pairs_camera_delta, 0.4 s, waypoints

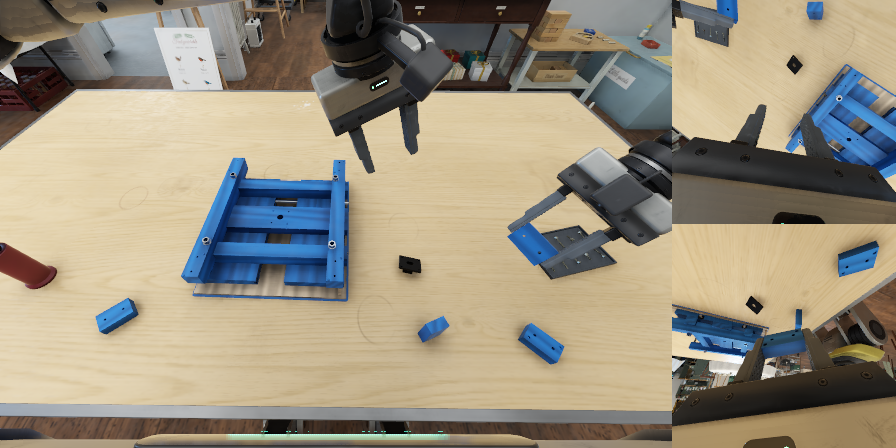R 276 25 361, -60 61 52, 50 79 -36, 50. L 69 -93 338, 33 51 79, -91 40 12, 49. Base. Head 0 52. Camera 455, 0 -61 -79

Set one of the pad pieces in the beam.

R: position x=-116 y=-71 z=+5 rotation rx=-15.4 ry=-8.6 rz=+18.5 grip=-10
